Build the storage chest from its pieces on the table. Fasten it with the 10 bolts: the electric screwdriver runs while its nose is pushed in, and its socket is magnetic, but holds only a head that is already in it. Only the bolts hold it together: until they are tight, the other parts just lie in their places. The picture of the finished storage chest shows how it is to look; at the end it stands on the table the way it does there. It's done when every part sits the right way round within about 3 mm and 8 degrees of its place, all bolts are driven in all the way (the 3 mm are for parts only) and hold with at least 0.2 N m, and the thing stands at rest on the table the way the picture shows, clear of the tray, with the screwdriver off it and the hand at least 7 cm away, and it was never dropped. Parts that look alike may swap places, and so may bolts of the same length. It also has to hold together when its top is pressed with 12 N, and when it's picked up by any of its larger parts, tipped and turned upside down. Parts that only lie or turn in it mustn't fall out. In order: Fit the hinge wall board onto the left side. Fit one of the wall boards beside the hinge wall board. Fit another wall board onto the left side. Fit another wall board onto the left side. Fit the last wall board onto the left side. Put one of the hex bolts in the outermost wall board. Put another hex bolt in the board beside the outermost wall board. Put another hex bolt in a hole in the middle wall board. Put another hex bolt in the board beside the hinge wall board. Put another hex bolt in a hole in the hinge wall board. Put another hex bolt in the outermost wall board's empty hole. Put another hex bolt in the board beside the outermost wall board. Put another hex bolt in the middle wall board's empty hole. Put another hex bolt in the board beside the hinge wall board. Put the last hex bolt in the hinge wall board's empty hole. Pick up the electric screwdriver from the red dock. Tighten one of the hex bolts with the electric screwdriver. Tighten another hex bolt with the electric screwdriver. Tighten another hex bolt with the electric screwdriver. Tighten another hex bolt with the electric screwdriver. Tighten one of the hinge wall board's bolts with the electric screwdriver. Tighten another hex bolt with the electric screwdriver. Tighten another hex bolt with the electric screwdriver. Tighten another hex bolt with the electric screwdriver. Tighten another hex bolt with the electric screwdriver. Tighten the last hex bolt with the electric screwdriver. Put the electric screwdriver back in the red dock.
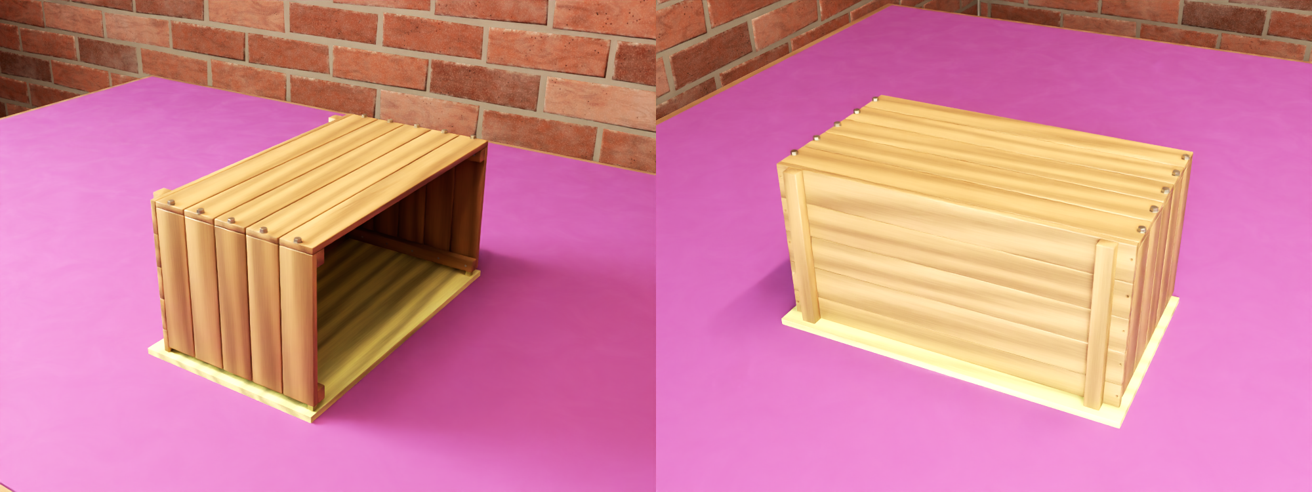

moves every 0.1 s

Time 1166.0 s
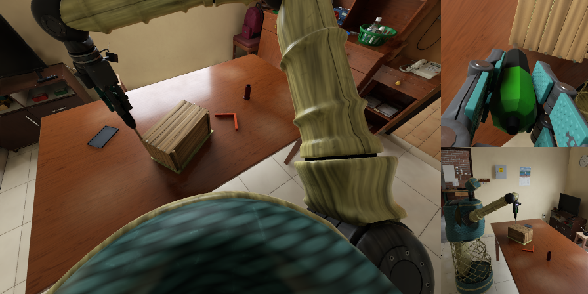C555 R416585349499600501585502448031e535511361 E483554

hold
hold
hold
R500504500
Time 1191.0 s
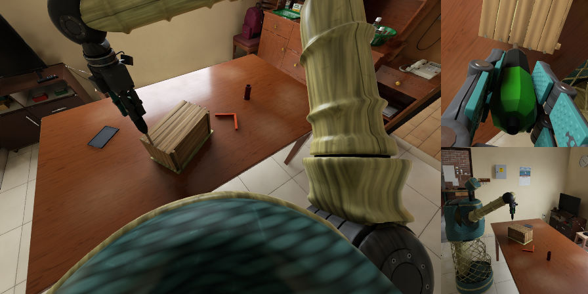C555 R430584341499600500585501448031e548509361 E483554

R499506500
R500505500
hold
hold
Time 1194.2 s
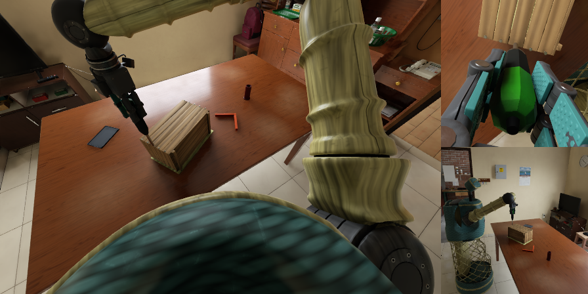C555 R431585341498600501585502448031e549509361 E483554

R500503500
hold
hold
R499504500
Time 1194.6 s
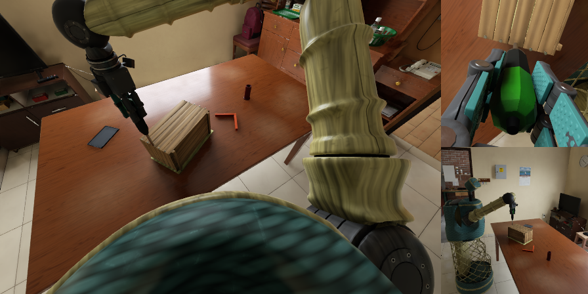C555 R431585341498600501585502448031e549509361 E483554

hold
hold
hold
hold
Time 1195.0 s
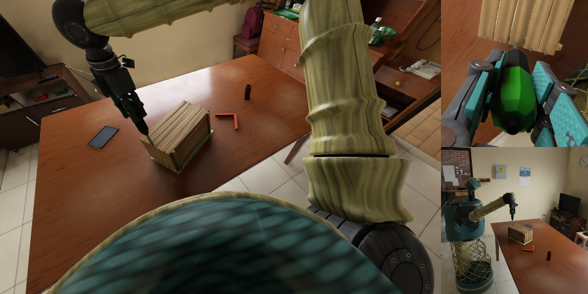C555 R430586341498600501585502448031e548509361 E483554

hold
hold
R499504501
hold
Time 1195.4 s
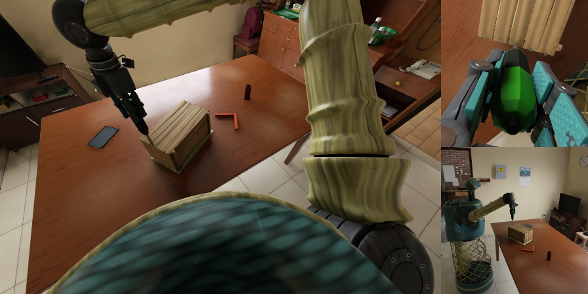C555 R430586341498600500585502448031e548509361 E484554

hold
hold
hold
hold
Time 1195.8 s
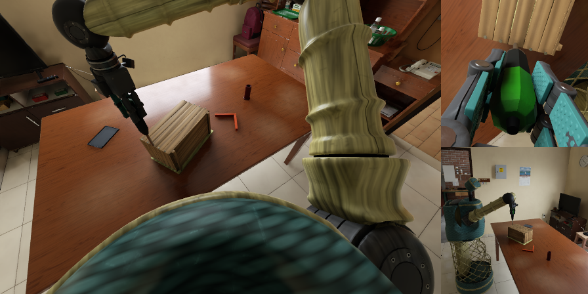C555 R430586342499600500585501448031e548509361 E483554

hold
hold
hold
hold
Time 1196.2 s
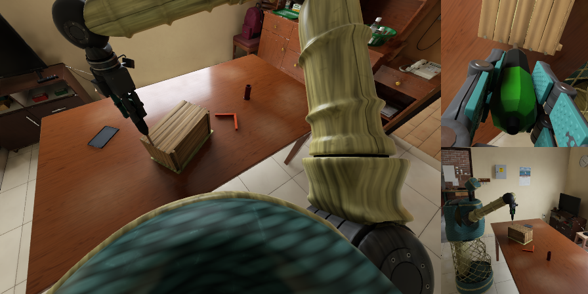C555 R430586342499600500585501448031e548509361 E483554

hold
hold
R500503500
R500500500
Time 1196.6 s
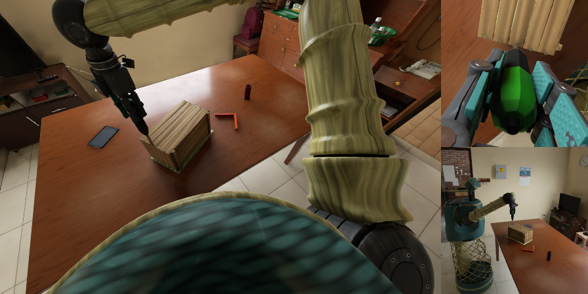C555 R430586342499600500585501448031e548509361 E483554

R500496500
R500492500e501499499
R499491500
R499489500
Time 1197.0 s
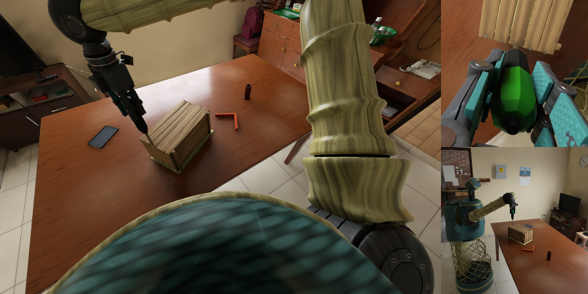C555 R430583341499600500585501448031e549508360 E484554

R499491499
hold
hold
hold
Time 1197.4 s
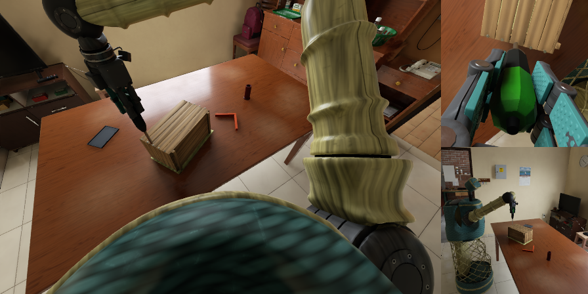C555 R430581341498600501585502448031e549507360 E483554

hold
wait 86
R501498499
R505498497
R511499495
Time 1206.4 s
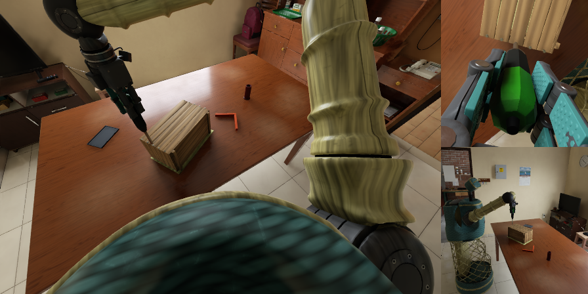C555 R431581341498600501585502448031e550507360 E483554

R515499493e513500500
R516499492
R511500493
R506501495
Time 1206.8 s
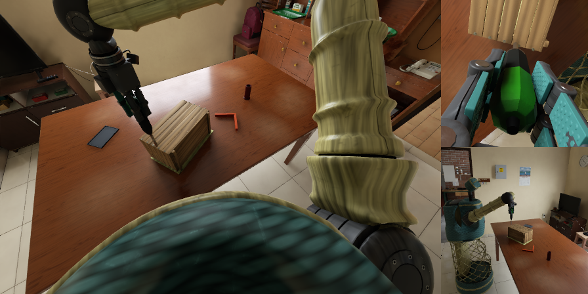C555 R437582338498600501585502448031e555507360 E483554

R502501497
R501502499
R500502500
R500502499
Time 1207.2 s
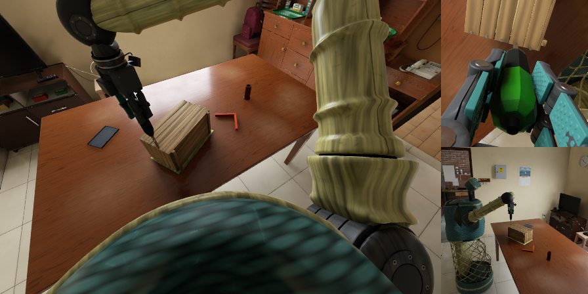C555 R438583337498600500585502448031e555507360 E483554

R500505499
R500507499e500506503
R500507500
R500507500
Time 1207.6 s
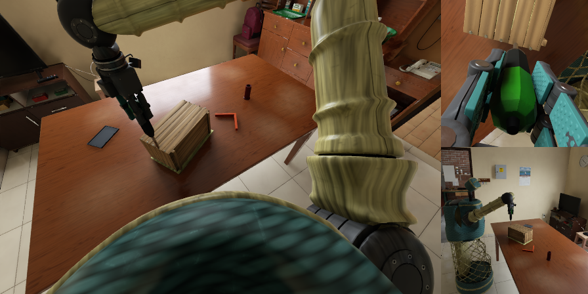C555 R437584337498600501585502448031e555508360 E483554

hold
hold
hold
hold
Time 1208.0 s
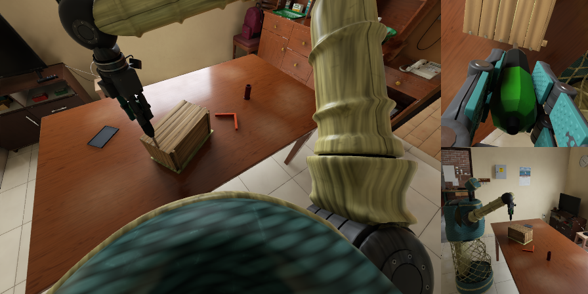C555 R438584337498600501585502448031e555508360 E484554

hold
hold
hold
hold
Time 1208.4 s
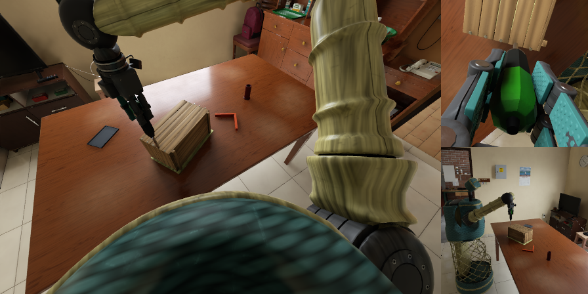C555 R438584337498600501585502448031e555508360 E483554

R500505500
hold
R500505500
hold
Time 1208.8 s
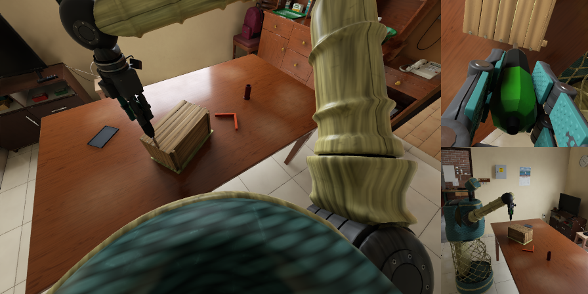C555 R438584337498600501585502448031e555508360 E483554

hold
hold
R500505500
hold
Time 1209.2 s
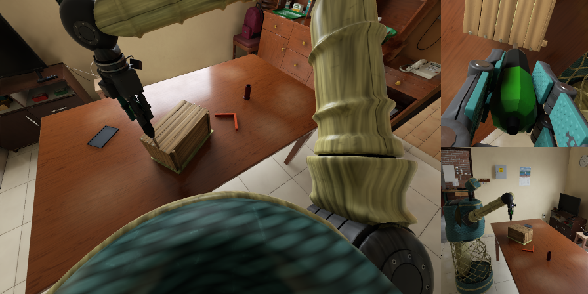C555 R438584337498600501585502448031e555508360 E483554

hold
hold
R500505500
hold
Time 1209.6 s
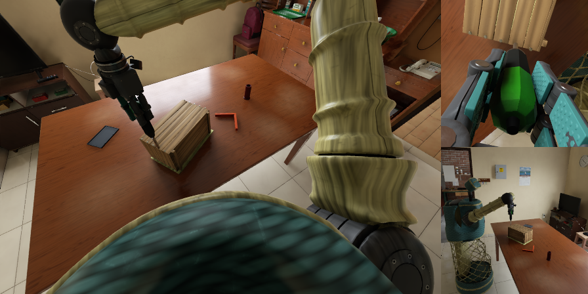C555 R438585337498600501585502448031e555508360 E483554

hold
R499505500
hold
hold
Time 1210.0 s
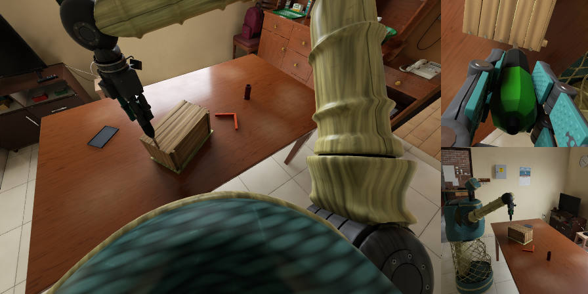C555 R438585337498600501585502448031e555508360 E483554

hold
hold
hold
hold
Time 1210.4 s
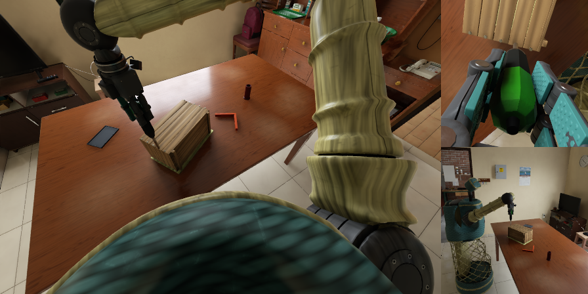C555 R438585337498600501585502448031e555508360 E483554

R499504500
hold
hold
hold
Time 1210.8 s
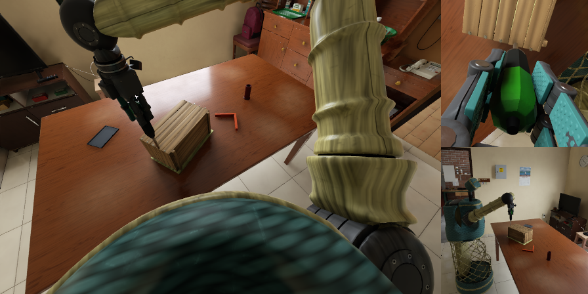C555 R437585337499600501585501448031e554508360 E483554

R500504500
hold
R500504500
hold
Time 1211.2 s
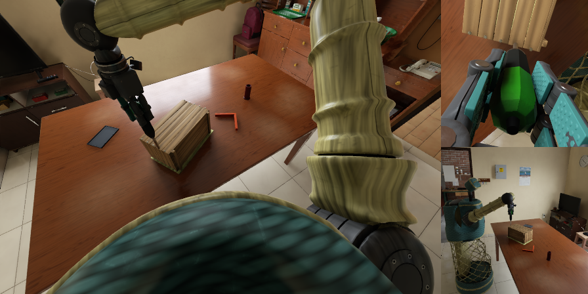C555 R438585337498600501585502448031e555508361 E483554

R500504500
hold
R500505501
hold
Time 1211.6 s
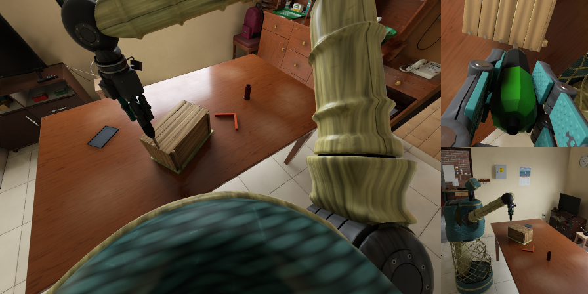C555 R438585337498600501585502448031e555508361 E483554

hold
R499505500
hold
hold
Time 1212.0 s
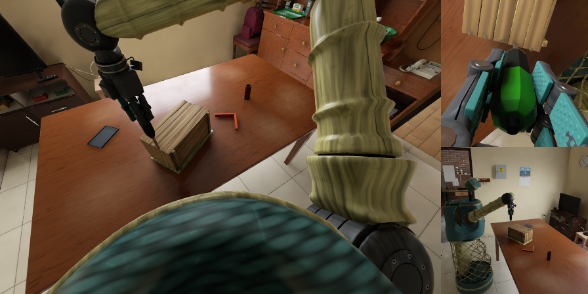C555 R438585337499600501586502448031e554508361 E483554

R500504500
hold
hold
hold
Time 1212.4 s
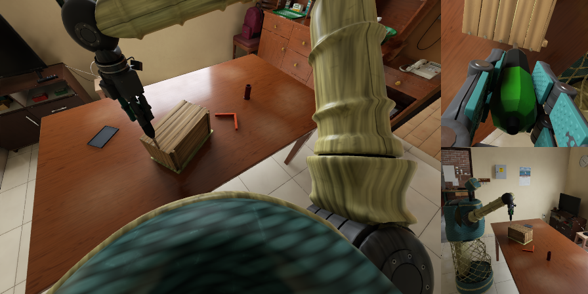C555 R438585337498600501585502448031e555508361 E483554

hold
hold
hold
hold
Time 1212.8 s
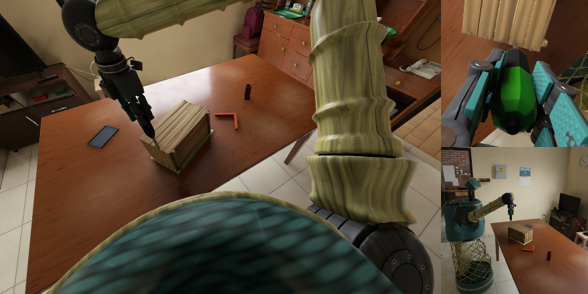C555 R438585337498600501585502448031e555508361 E483554

hold
hold
hold
R499503500
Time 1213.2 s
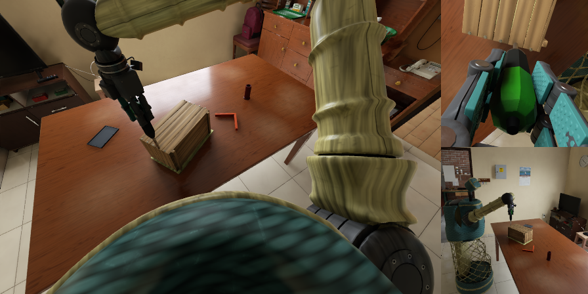C555 R438585337498600501585502448031e555508361 E483554

R499500500
R499496500
R499491499
R500489499e502498499
